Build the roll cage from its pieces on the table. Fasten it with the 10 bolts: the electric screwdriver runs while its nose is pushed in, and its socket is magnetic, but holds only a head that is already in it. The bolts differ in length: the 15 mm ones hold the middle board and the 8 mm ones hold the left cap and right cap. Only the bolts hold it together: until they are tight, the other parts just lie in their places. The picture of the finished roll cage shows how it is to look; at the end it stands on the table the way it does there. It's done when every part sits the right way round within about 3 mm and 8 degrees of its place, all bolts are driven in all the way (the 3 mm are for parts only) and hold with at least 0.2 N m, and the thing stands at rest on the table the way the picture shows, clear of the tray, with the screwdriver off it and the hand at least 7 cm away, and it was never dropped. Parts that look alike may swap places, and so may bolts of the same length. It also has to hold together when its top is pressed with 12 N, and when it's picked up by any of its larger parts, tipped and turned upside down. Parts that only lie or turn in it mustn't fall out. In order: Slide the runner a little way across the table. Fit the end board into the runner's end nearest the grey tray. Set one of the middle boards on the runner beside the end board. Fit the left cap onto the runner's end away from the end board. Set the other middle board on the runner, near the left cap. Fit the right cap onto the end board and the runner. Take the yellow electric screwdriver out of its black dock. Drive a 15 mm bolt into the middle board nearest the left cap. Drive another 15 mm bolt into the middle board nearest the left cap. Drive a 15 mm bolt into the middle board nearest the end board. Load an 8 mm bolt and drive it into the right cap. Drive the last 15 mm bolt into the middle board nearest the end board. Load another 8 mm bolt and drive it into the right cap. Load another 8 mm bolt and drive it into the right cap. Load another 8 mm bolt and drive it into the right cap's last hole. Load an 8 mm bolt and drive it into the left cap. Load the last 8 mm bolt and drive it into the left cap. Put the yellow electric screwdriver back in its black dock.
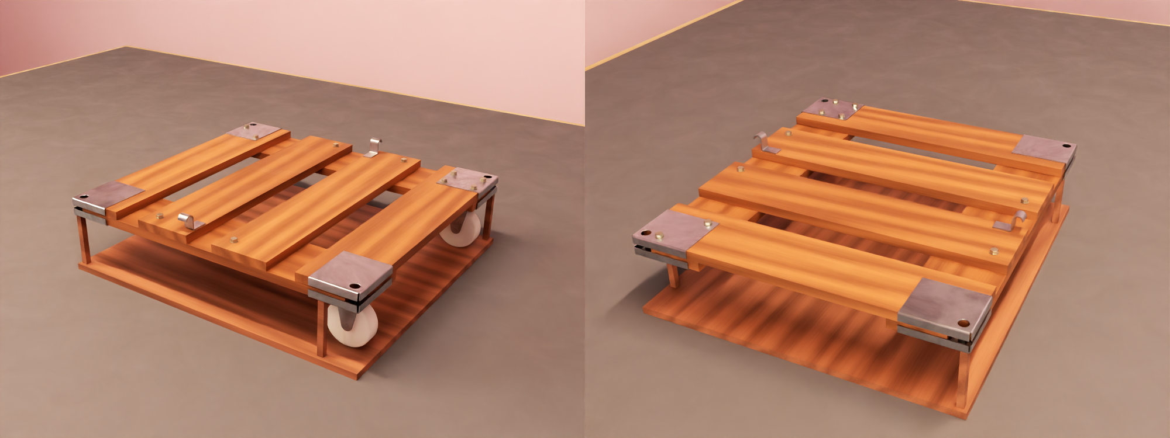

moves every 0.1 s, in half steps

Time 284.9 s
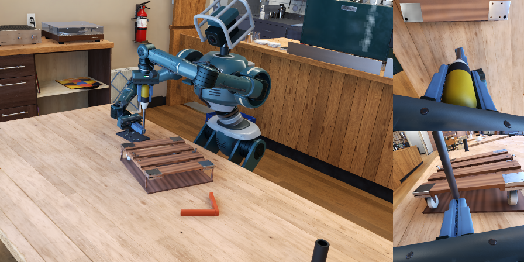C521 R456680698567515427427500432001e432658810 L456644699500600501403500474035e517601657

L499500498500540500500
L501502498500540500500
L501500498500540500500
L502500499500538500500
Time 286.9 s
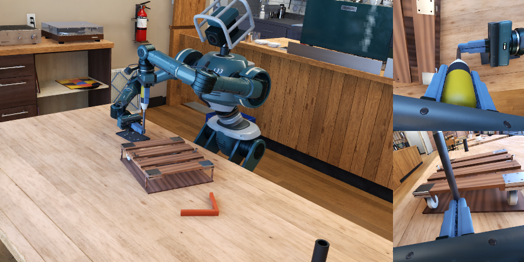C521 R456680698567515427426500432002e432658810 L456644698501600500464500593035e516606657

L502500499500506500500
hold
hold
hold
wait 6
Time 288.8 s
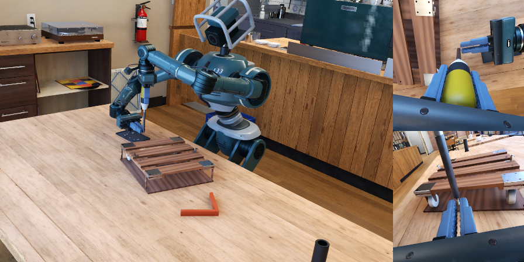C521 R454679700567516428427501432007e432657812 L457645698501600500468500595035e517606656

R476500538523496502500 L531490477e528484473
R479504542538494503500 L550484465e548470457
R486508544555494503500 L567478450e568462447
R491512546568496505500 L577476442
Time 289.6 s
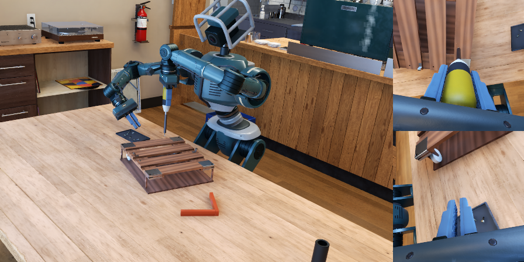C521 R447683719564568464425544451007e426638813 L483639678501600500468500595035e544599637

R487508549571512521500 L585492440
R486510552570514526500 L589498439
R483508555570518532500 L590502437
R483504555567520537500 L589506435e609520481
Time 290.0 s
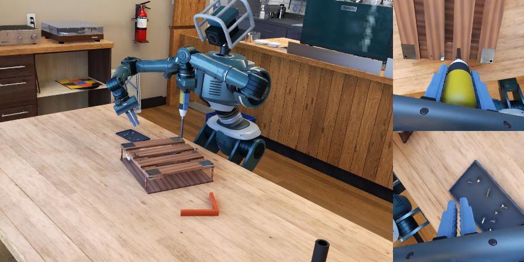C521 R444684730547588498413547484007e423632807 L502638665501600500468500595035e565601630

R483500555564522540500 L582508439
R484500553560522543500 L572508446
R485506548554520543500 L553504460
R487512541545516541500e492484459 L534502474
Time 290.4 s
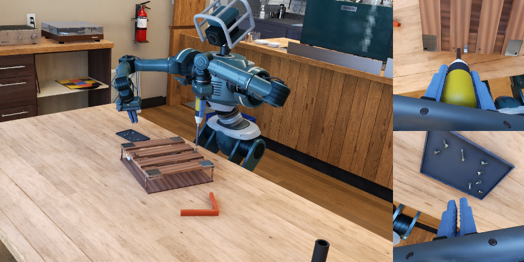C521 R441684740525593528403523511007e421629799 L516640655501600500468500595035e584605629

R490518532532512530500 L517498487e521502502
R493522521520506519500
R499522511509502510500 L500496500
R501522504
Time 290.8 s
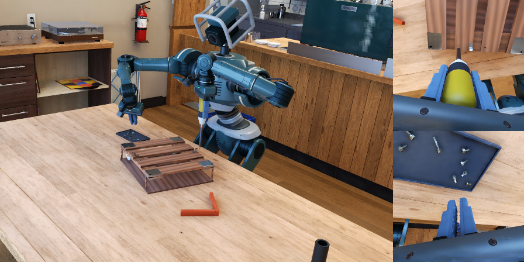C521 R439689746509588546402499521007e420627794 L519640652502600500468501595035e586605629

R500512500500500500500
hold
hold
hold
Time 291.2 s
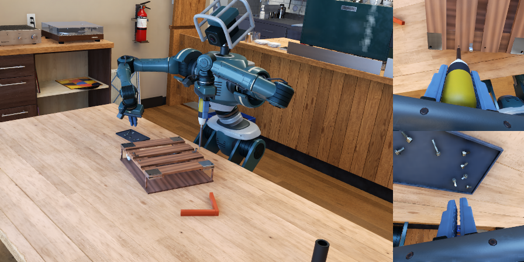C521 R439691746509588546402499521007e420628794 L519640652502600500468501595035e586606629

hold
hold
hold
hold
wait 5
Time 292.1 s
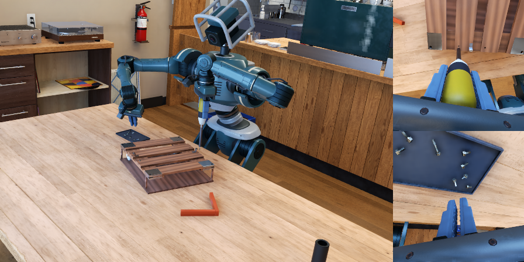C521 R439691746509588546402499521007e420628794 L519640652502600500468501595035e586605629

hold
hold
hold
hold
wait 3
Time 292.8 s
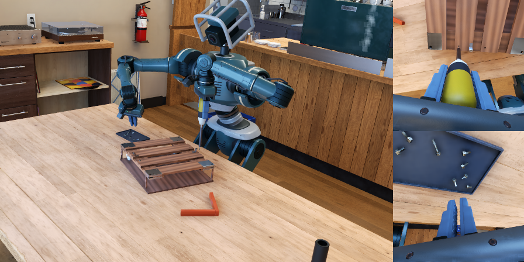C521 R439691746509588546402499521007e420628794 L519640652502600500468501595035e586605629

hold
hold
hold
hold
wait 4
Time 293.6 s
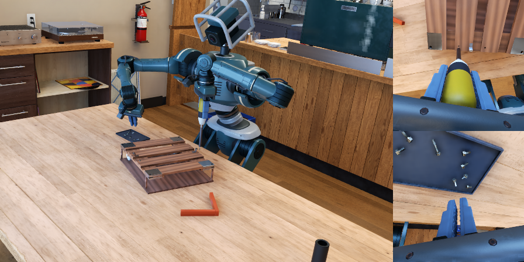C521 R439691746509588546402499521007e420628794 L519640652502600500468501595035e586605629

hold
hold
hold
hold
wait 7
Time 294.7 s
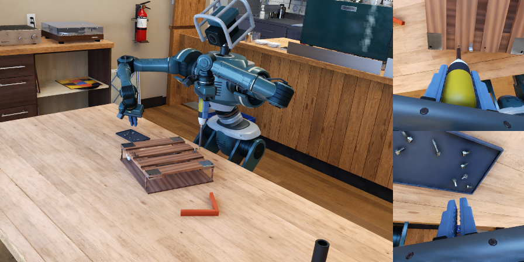C521 R439691746509588546402499521007e420628794 L519640652502600500468501595035e586605629

hold
hold
hold
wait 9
L500500500
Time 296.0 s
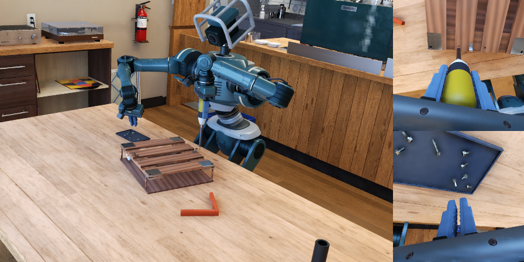C521 R439691746509588546402499521007e420628794 L519640652502600500468501595035e586605629

R500504500 L500502500
R500510500 L500508500
R500516500 L501512502
R500522500 L501516502
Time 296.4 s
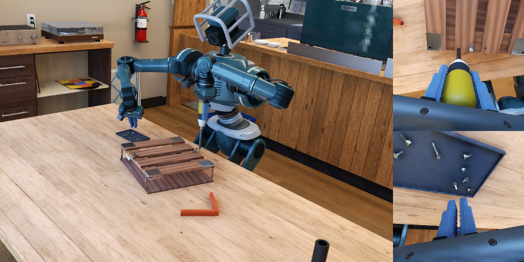C521 R439693746509588546402499521007e420629793 L519642652502600500468501595035e587606629

R498524501 L502516501
R498522501 L502514499
R500514500 L500510500
R500508500
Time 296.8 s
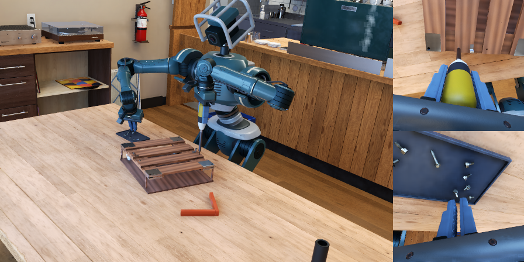C521 R439697746509588546402499521007e420631793 L519645652502600500468501595035e587608629

Re499494498 L501500502
hold
hold
hold
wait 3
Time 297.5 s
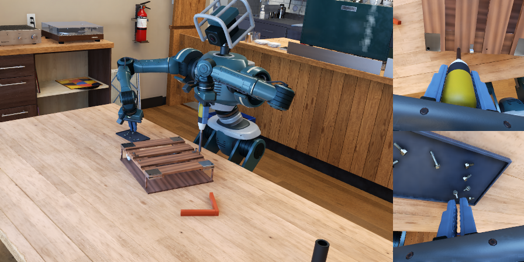C521 R439697746509588546402499521007e420630793 L519646652502600500468501595035e587608629

hold
hold
hold
hold
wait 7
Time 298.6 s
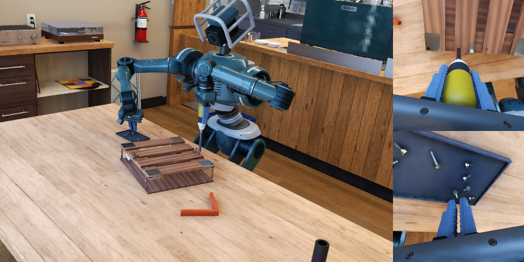C521 R439697746509588546402499521007e420630793 L519645652502600500468501595035e587608629

hold
hold
hold
R500502500
R499506498 L499500498
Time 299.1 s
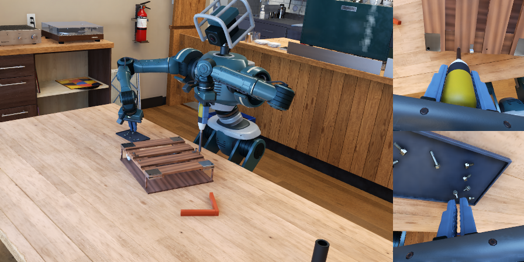C521 R439697746509588546402499521007e420630793 L519645652502600500468501595035e587608629

R501510498 L498502499
R501512498 L498502499
R500510500 L498502501
L500502500499500502500
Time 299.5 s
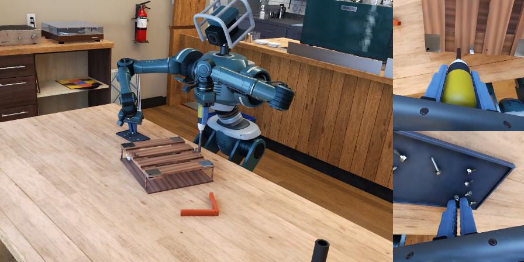C521 R439699746509588546402499521007e421631792 L519646652502600500468500595035e587608629

R500502500 L502502501
L502502501500500500500
R500502500500500500493
L498502501
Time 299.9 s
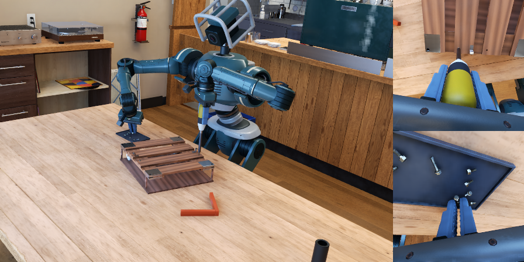C521 R439699746509588546402499521006e421631792 L519646652501600499468501595035e588608629

L498504499
hold
L500504500
hold
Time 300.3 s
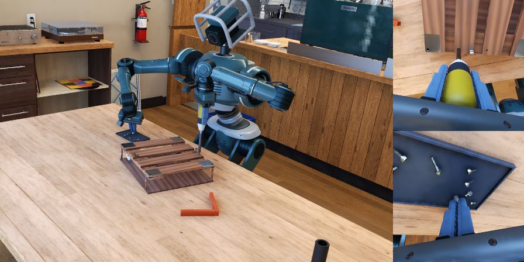C521 R439699746509588546402499521002e421631792 L519646652501600500468501595035e587608629

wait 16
L500502500
L500498500
L500494500
hold
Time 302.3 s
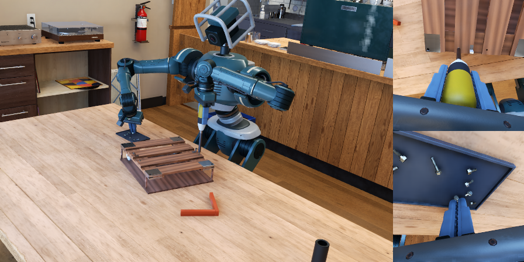C521 R439699746509588546402499521002e421631792 L519646652501600500468501595035e587608629

L502496499
L502500499
L502502499
hold
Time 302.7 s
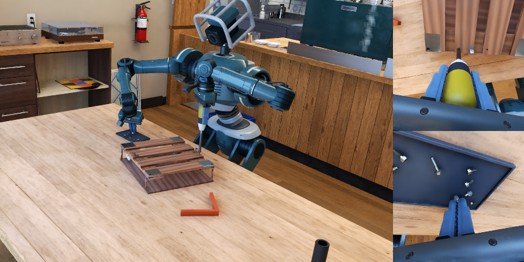C521 R439699746509588546402499521002e421631792 L519646652501600500468501595035e588608629

L498500501
hold
L498500499
hold
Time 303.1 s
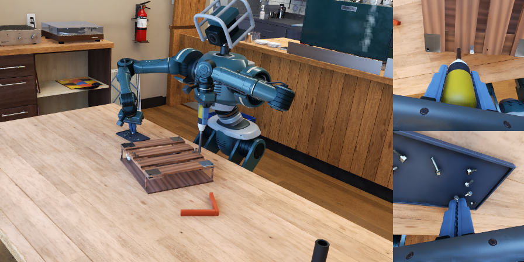C521 R439699746509588546402499521002e421631792 L519647652501600500468501595035e588608629

L502500499
hold
hold
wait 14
L498500501
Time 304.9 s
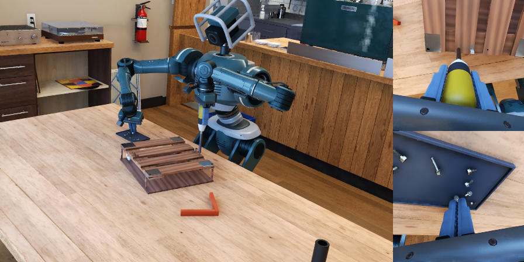C521 R439699746509588546402499521002e421631792 L519647652501600500468501595035e588609629

L498504501
L499508502
L501510502
L500510500
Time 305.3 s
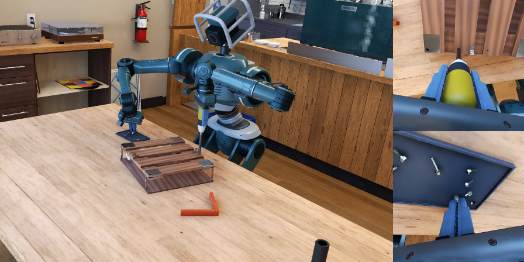C521 R439699746509588546402499521002e421631792 L519649652501600500468501595035e588609629

L500508500
L498510501
hold
L498506499
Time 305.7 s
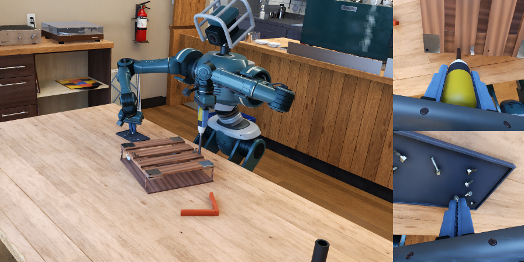C521 R439699746509588546402499521002e421631792 L519649652501600500468501595035e588609629

L499508498
hold
L502506499
L501506502
